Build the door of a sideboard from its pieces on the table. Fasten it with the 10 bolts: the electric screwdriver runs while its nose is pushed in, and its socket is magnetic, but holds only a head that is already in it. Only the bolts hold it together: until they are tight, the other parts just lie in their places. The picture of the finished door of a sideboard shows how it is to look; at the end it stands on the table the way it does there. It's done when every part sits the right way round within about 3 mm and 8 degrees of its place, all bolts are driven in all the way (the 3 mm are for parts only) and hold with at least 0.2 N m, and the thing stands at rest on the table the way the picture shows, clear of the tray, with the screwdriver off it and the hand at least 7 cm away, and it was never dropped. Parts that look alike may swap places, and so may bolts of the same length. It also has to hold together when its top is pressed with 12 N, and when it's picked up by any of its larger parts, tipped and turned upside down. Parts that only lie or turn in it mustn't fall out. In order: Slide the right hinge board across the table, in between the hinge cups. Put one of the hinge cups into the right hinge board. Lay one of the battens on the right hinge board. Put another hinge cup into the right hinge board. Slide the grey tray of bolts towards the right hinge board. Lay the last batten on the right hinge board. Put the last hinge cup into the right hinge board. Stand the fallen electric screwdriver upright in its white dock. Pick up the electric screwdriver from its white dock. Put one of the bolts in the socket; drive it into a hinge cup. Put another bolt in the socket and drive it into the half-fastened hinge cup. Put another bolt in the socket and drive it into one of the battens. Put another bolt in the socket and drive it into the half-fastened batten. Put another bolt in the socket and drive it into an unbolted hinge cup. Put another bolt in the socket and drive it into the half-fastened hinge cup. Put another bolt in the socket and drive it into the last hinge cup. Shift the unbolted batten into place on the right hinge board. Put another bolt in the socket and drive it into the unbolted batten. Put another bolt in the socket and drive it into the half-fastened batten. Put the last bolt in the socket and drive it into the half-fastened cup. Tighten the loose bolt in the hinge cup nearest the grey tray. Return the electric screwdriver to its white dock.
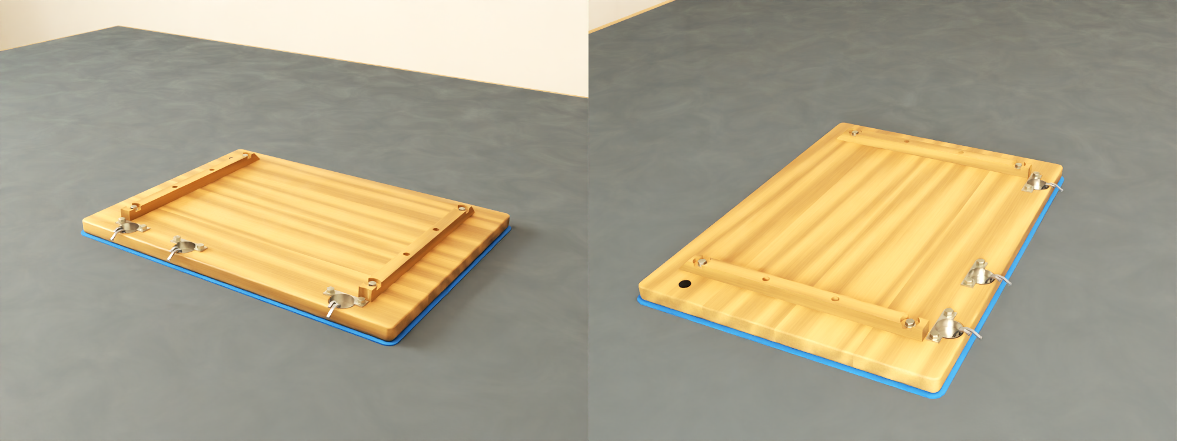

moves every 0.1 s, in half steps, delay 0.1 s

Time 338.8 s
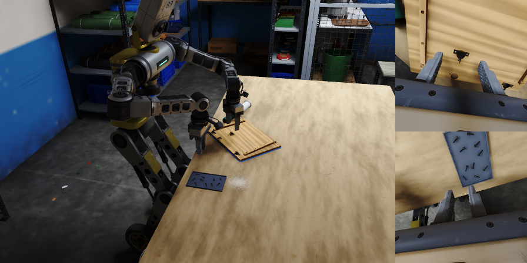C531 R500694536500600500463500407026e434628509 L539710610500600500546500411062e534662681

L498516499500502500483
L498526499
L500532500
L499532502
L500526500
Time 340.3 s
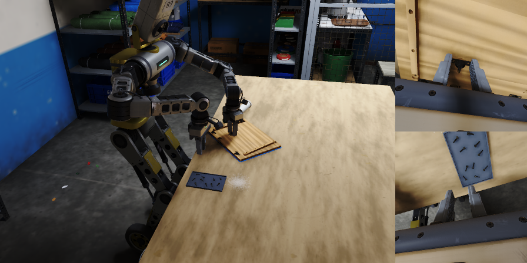C531 R500694536500600500463500407026e434628509 L539720610500600500546500411033e532666682

L500500500500500500490
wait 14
L500498500
L500494500
L498486499
L498480499
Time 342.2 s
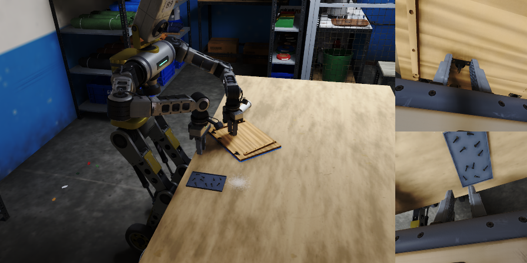C531 R500694536500600500463500407026e434628509 L538718610500600500546500411033e532666681

L493476496
L483476493
L472480486
L463488481
L459496480
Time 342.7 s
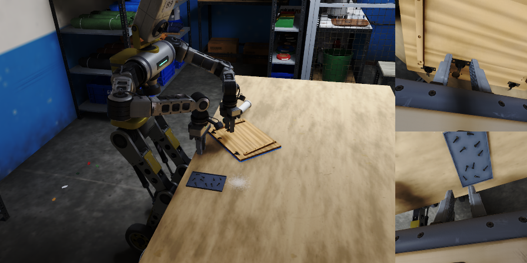C531 R500694536500600500463500407026e434628509 L533713607500600500546500411033e533665678

L456504480
L462510483
L472510486
L481506491499502502500
hold
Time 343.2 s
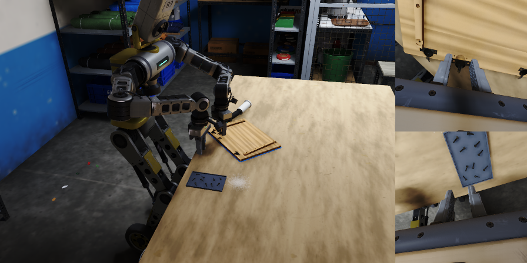C531 R500694536500600500463500407026e434628509 L524714603500600500545500411033e531667674

hold
hold
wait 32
L500502500503500497500
L500506500504500493500
L501508498506500487500
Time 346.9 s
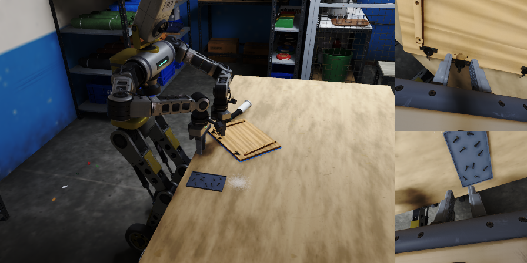C531 R500694536500600500463500407026e434628509 L524715602500600500545500411033e531667674

L501510498509500484500
L503512500509500484500
L502512501506502487500
L502508501
L500506500500500497500
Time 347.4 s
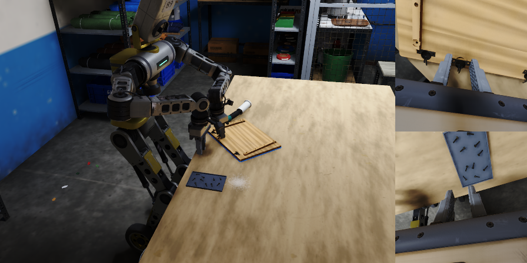C531 R500694536500600500463500407026e434628509 L524718602513599507544501410033e530667669

L500506500
L499506502500498500500
L500504500500488500500
L500504500500476500500
L500502500500470500500
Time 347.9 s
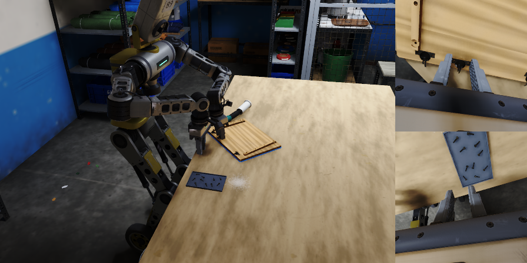C531 R500694536500600500463500407026e434628509 L524719603514599508548500412033e529668669

L499502502500468500500
L499502502500468500500
L496502502500470500500
L496502502500492500500
L497502500500518500500
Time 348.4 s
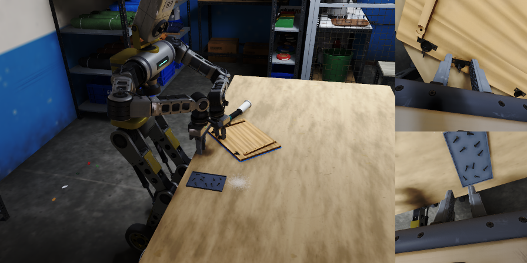C531 R500694536500600500463500407026e434628509 L524720603511599512572500430033e528670668

L498500499499530502500
L498502499500532503500
L498502499500534503500
L498502499499532504500
L500500497498532506500
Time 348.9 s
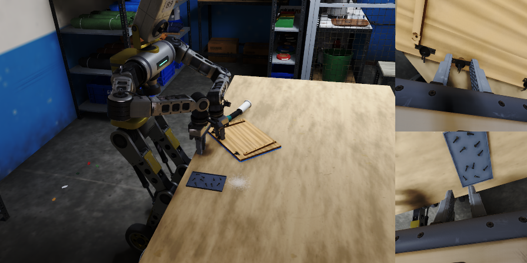C531 R500694536500600500463500407026e434628509 L523720602513599508552500415033e529669669

L500500497498532506500
L498500499498532506500
L498500499498532506500
L498500499498532506500
L498500499500530506500
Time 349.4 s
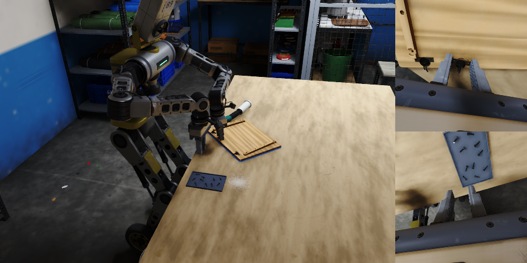C531 R500694536500600500463500407026e434628509 L524720602509600502524500403033e530667672

L498502499500508506500
L499502502499482507500
L499504502498470509500
L499504502499466507500
L499504502498466506500
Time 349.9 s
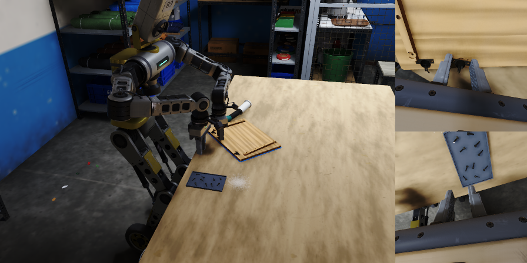C531 R500694536500600500463500407026e434628509 L524720602503600501524500403033e531667673

L499504502498468506500
L499502502499478504500
hold
hold
hold
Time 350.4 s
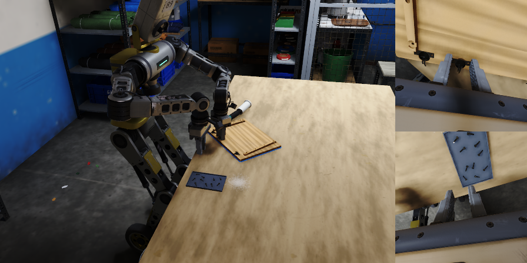C531 R500694536500600500463500407026e434628509 L524720602499600500544500410033e530669674

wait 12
L500500500
hold
hold
L503500500500500500514
L503500500500500500510
hold
L500500500
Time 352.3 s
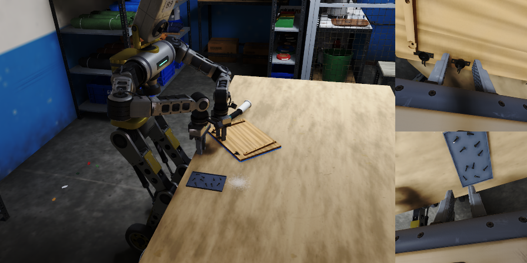C531 R500694536500600500463500407026e434628509 L524720602499600500544500410043e530669674

L500498500
L497494500
L496490499
L494488498
L493488496500498500500
hold
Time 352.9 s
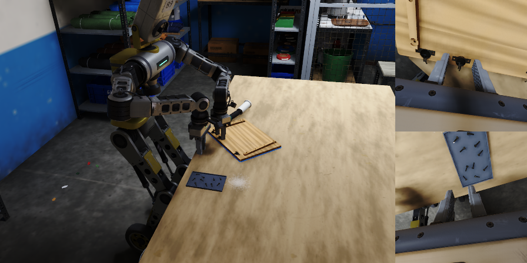C531 R500694536500600500463500407026e434628509 L523719602499600500544500410043e530669674

L500498500500500500500
L500500500500500500467
hold
hold
hold
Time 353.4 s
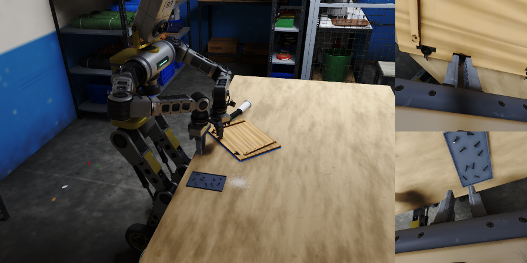C531 R500694536500600500463500407026e434628509 L523718602499600500545500411009e530669673

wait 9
L500504500
L499512502
L499518502
L502516501
L504516501
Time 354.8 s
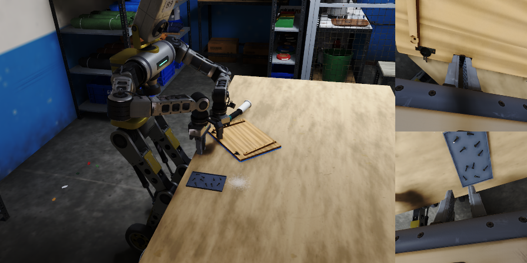C531 R500694536500600500463500407026e434628509 L522720602499600500545500411009e529669674

hold
L506512502
hold
hold
L504512501
L500512500
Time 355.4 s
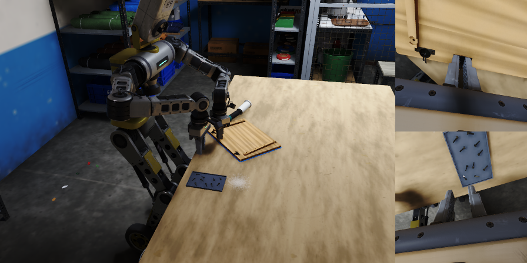C531 R500694536500600500463500407026e434628509 L522720602499600500545500411009e529670674

L500512500
L498510499
L498512499
hold
L500512500
L502512501
